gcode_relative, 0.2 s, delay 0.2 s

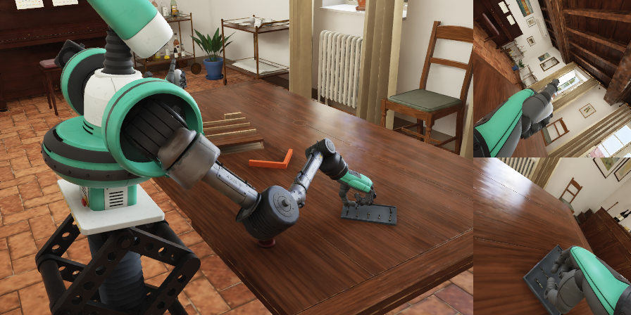R 624 -204 11, 5 -3 -100, 86 -51 6, 2, tips 18 35 107, 18 59 107, 7 43 74, -10 40 66, -21 39 60. L 502 614 268, 95 -17 26, -15 -98 -10, 0, tips 68 -94 79, 21 -36 79, 5 -30 68, -11 -28 65, -27 -35 70. Base. Camera -230 -1033 706, 44 79 -41, 86 -50 -4

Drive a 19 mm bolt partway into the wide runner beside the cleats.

T1 G91 G1 X0.0 Y0.0 Z0.0 A0.0 B0.0 C0.0 S1.5
T2 G91 G1 X-0.5 Y0.4 Z8.1
